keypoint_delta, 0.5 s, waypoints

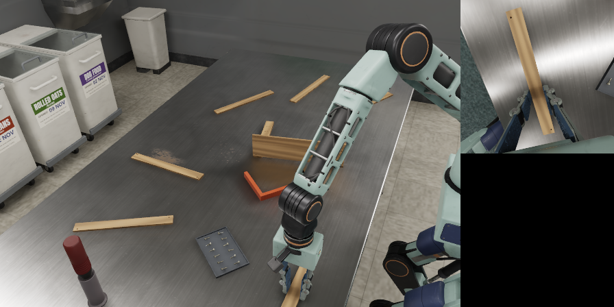R 104 837 578, 0 100 0, -89 0 46, 30. Base. Camera 859, -4 59 80, 100 6 0

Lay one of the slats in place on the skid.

R506462547490499500519501494
